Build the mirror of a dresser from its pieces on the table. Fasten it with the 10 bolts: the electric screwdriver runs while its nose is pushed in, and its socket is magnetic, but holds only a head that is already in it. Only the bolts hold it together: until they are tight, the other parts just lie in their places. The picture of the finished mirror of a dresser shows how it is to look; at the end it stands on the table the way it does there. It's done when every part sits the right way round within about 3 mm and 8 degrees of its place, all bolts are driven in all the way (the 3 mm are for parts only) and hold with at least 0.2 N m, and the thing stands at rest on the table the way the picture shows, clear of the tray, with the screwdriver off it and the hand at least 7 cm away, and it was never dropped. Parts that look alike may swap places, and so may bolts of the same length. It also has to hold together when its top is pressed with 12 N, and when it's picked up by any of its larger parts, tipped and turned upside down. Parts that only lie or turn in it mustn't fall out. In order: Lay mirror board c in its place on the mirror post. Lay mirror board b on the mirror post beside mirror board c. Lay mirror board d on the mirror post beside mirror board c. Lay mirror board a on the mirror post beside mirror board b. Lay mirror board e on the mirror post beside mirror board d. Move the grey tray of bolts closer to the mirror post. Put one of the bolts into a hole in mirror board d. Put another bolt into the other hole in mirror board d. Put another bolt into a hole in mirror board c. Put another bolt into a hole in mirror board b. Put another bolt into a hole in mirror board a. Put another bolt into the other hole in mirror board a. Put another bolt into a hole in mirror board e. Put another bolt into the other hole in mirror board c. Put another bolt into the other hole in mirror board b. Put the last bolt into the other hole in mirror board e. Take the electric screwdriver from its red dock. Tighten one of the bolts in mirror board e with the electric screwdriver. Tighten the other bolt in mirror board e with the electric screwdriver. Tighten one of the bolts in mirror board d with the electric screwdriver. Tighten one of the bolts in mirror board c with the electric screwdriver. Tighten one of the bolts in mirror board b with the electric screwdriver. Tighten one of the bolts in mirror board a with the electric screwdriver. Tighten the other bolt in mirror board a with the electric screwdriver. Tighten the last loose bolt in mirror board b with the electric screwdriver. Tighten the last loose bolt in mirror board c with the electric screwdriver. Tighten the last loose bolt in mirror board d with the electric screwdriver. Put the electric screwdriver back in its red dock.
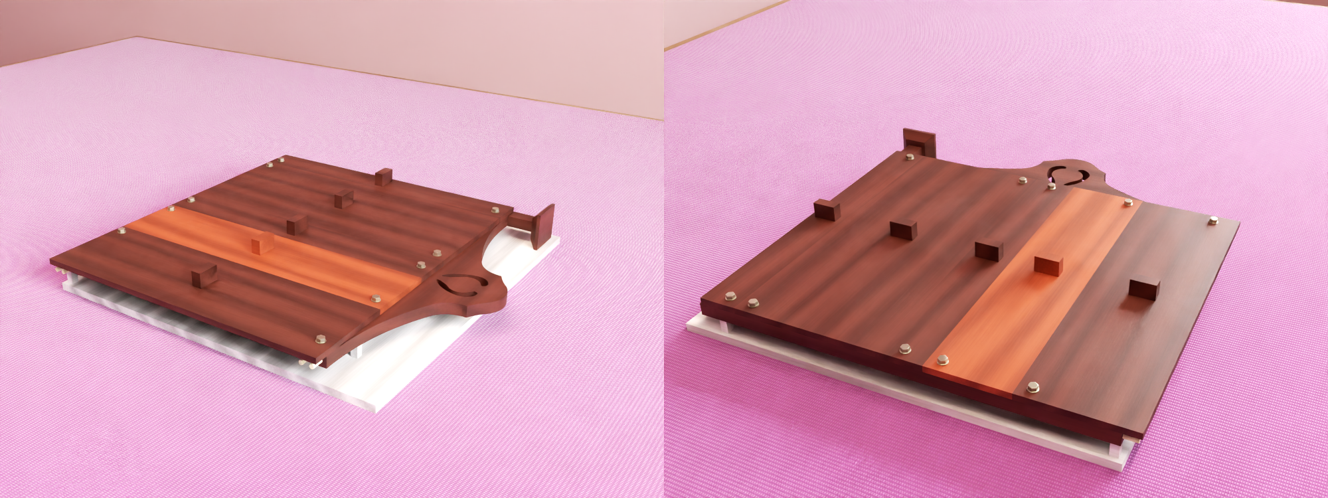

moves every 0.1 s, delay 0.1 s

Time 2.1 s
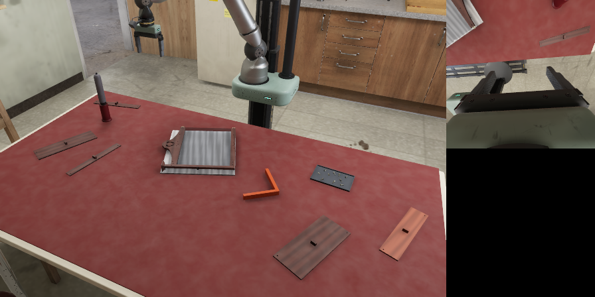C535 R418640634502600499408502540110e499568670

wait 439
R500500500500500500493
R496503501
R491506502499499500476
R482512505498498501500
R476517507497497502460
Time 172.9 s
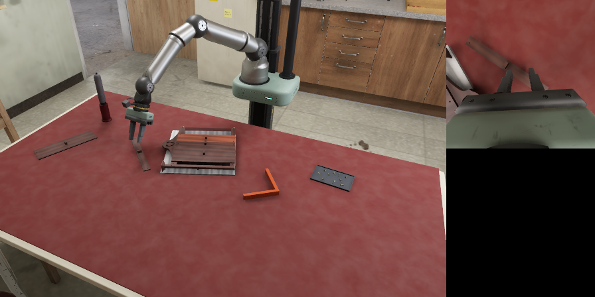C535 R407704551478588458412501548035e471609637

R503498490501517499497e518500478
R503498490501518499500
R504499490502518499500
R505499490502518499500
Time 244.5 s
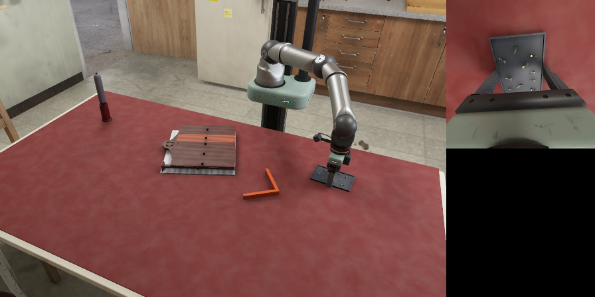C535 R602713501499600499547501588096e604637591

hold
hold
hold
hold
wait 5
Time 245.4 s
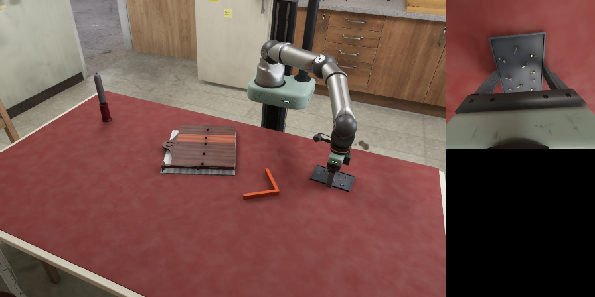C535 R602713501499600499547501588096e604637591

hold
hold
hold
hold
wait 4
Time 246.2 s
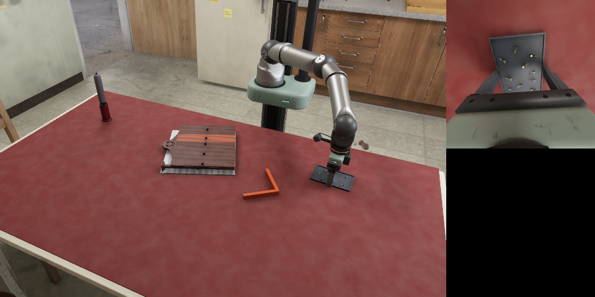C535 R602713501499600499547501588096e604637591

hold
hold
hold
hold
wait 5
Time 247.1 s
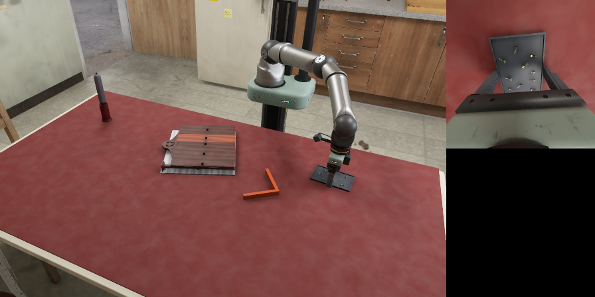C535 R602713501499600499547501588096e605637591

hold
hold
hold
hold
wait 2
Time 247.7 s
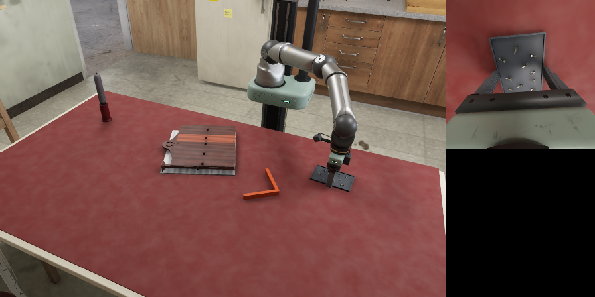C535 R602713501499600499547501588096e604637591

hold
hold
hold
hold
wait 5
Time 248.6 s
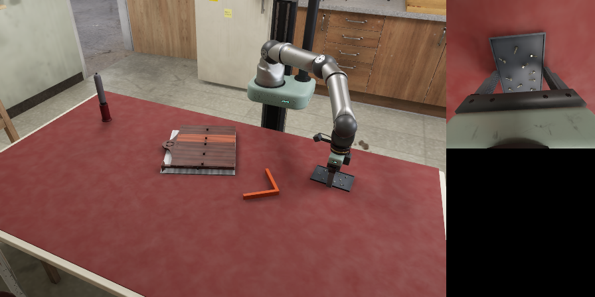C535 R602713501499600499547501588096e605637591

hold
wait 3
R500498500
R500497500
R500493500
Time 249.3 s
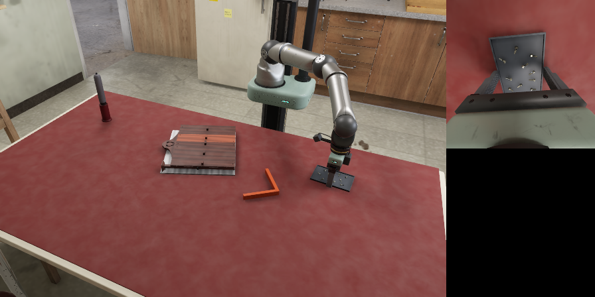C535 R602713501499600499547501588096e605637591

R499490501
R498486501499499500500
R498482502499498500500
R496483505500496500500
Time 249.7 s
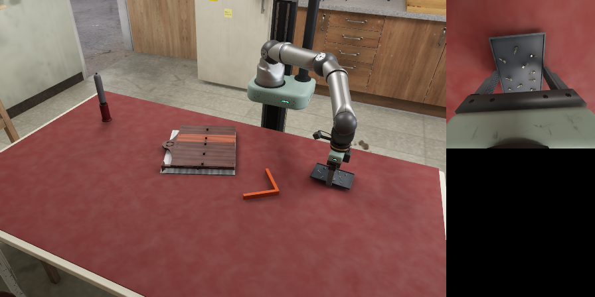C535 R602710501499600499546502589096e605635591

R494485507500494500500e506490506
R491488510500492500500
R489489512500491500500
R486489513500489500500
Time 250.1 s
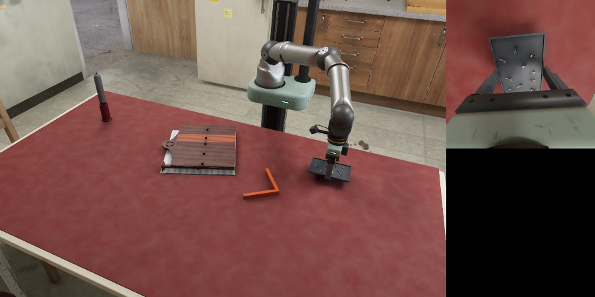C535 R599706504499600499538501592096e608630594

R485490514500488500500
R485491516500488501500
R484492516501488501500
R485493515501488500500
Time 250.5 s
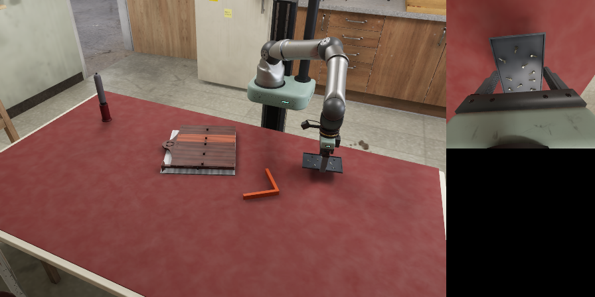C535 R592702511499600498518502598096e610621599

R486493515500488500500
R486494516500487500500
R485495515500488500500
R485496514501488500500
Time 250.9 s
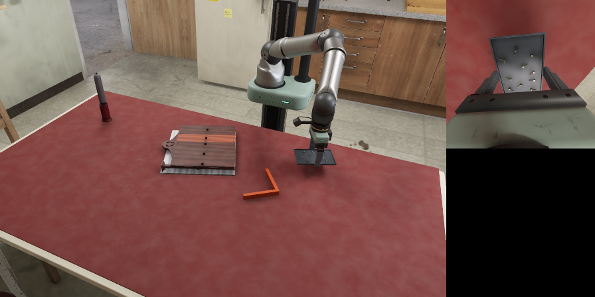C535 R586701518500600499498501600096e610614602

R486497515501488500500
R486497515500488500500e500489506
R485496515500488500500
R485496515500488501500
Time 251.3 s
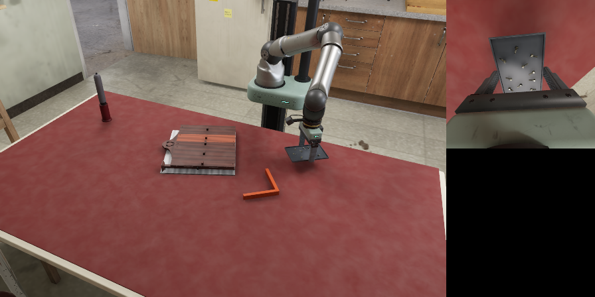C535 R580701524500600499479501598096e609608605

R485496516500487501500
R486496516500487500500
R485497516501488500500
R485498516501488500500
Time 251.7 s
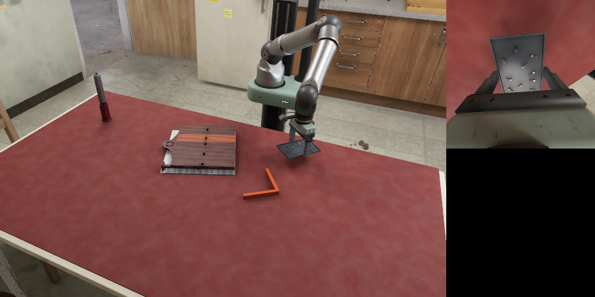C535 R574700532500600499460501592096e607602607

R486498515500488500500
R485498515500488500500
R485499515500488500500
R485500515500488500500
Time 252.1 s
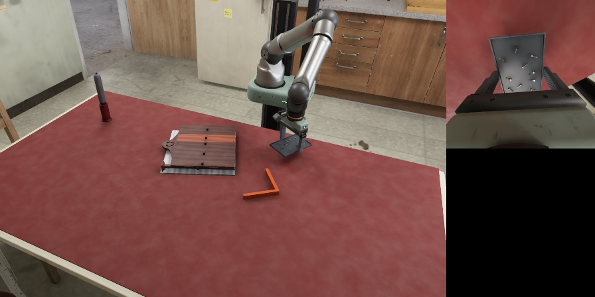C535 R568701539500600499443501582096e603596609

R485500515501488500500
R486501515501488500500e493493502
R486503515500487500500
R486503515500487500500
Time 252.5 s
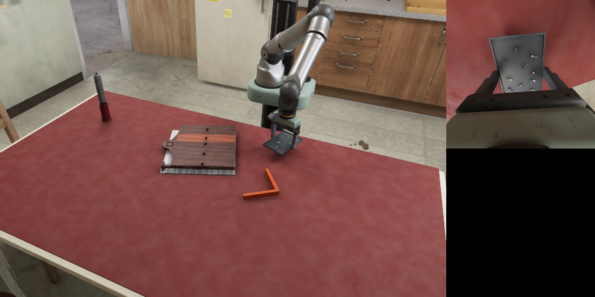C535 R562703546500600500428501569096e599592611

R484502515500488501500
R486504514500489501500
R489505512500491500500
R490506509500493500500
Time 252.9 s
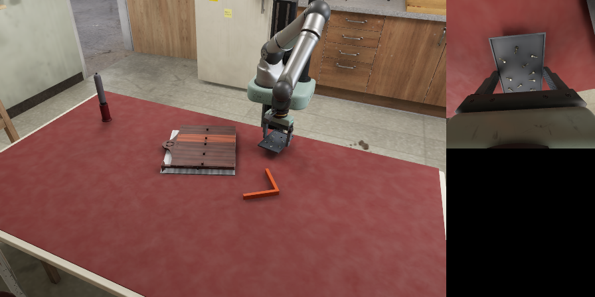C535 R556706552500600499416500555096e594589611

R493507506500494500500
R495508504501496500500
R497508503500498500500
R499506501500499500500
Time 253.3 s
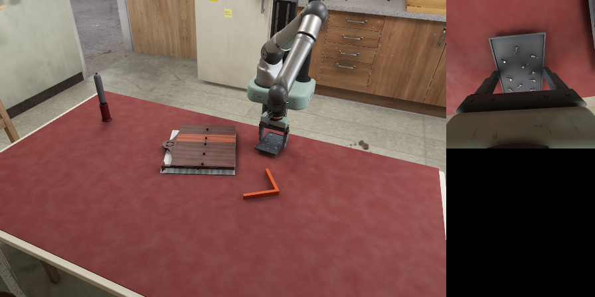C535 R553710555500600500412500548096e591589610

R500504501
R500503500
R499501500
R500499500
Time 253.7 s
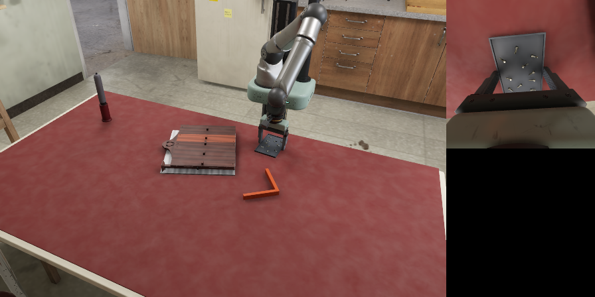C535 R553713555500600500412500547096e590591608

R500498501
hold
hold
hold
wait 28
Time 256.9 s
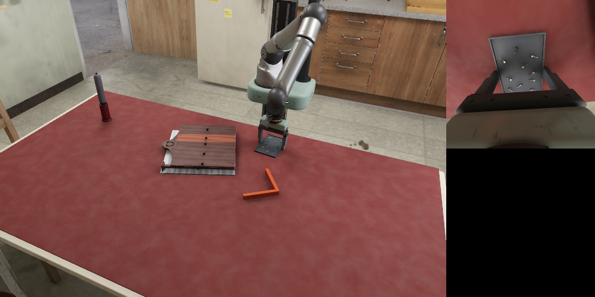C535 R553713555500600500412500547096e590591608

hold
hold
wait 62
R500501500500500500514
hold
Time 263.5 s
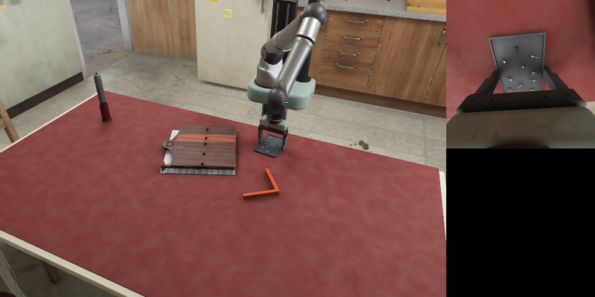C535 R553713555500600500412501547096e590591608

hold
hold
R501500500
R501498500
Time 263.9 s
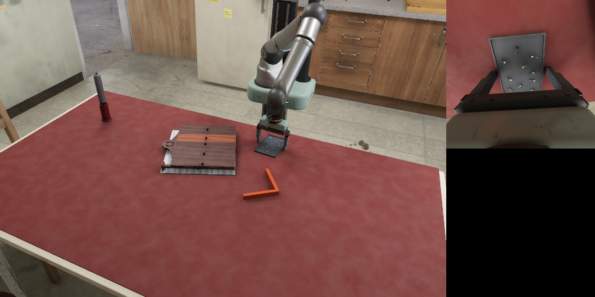C535 R553713555501600499412501547110e590591608

R500494501501501500497e505500503
R500490501502502499500
R501489501503503498493
R501490502506506497500
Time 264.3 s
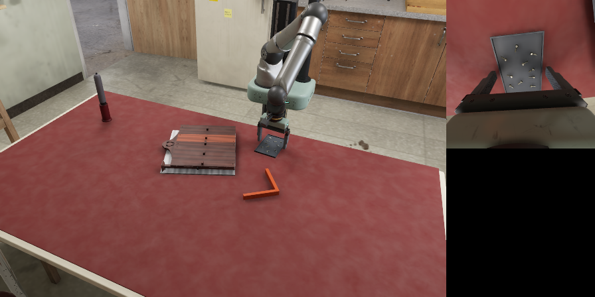C535 R553710555502600502413501549100e591590609

R502493503508509495489
R503496503510510493500
R503497504511511492490
R503499503510512491500
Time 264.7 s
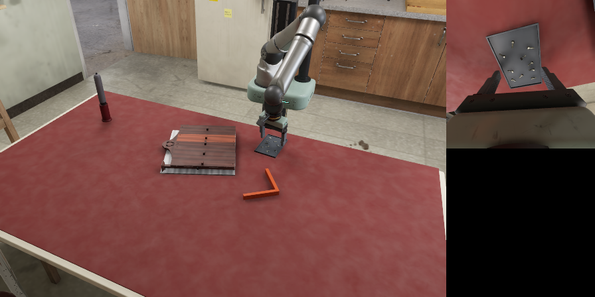C535 R554707556509599512419501559089e589592606

R503499503509512491490
R502498503509511490500
R503498503509511490490
R503499503509512489500
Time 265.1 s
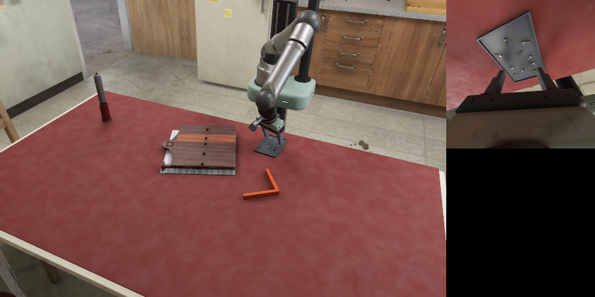C535 R555706558529593524433502574059e583596601

R503499502508512489489
R502498502507511489500e484510490
R502498503507511489490
R502499503507512488500
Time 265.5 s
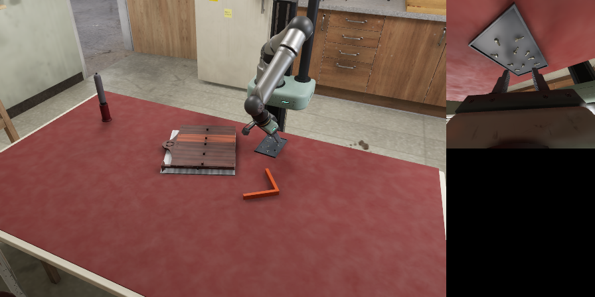C535 R556706559548583528448502585038e575600596

R502499503506512487490
R502499503505511488500
R501498504505511488491
R501500504504511488500
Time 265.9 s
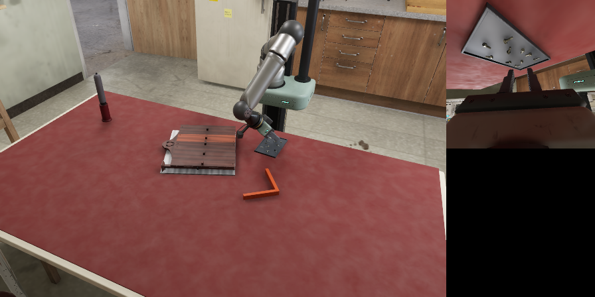C535 R557705560567570524464502593019e566603593

R501502503503510489496
R502504502502507492500
R501506501501505494500
R500506501501503497500
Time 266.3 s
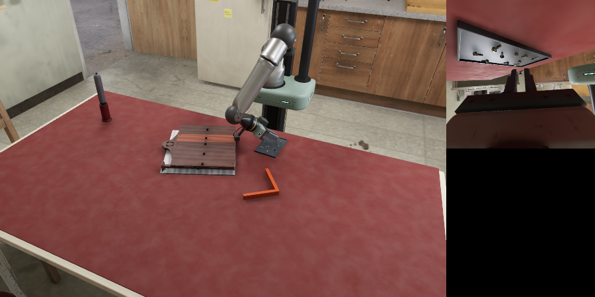C535 R557706561580558517477503597015e559606592

R499506500
R500503500500500500500
hold
R500500500
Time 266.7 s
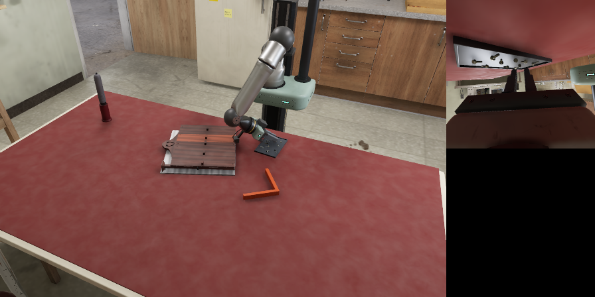C535 R557708561581556516479502598015e557608591

hold
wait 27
R500502500
R500504500
R500504499
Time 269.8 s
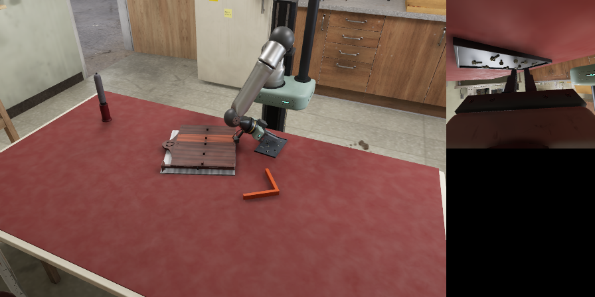C535 R557709561581557516479502598015e557609591

R500504499500499500500
R500503500
R500502501
Re503502498
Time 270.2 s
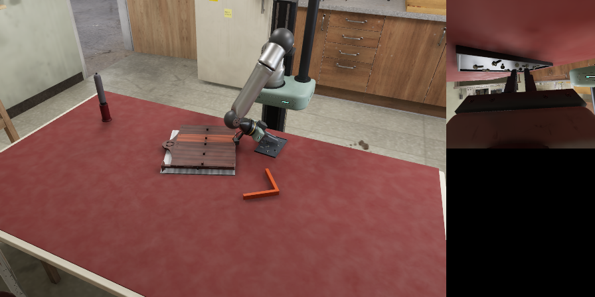C535 R557710561581557517478502597015e557610590

hold
hold
hold
hold
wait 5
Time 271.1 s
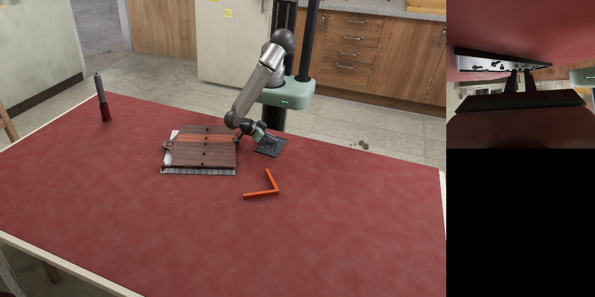C535 R557710561581557517478502597015e557610589

hold
hold
hold
hold
hold
hold
R501500500
R501501500
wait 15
R500500499500500500485
hold
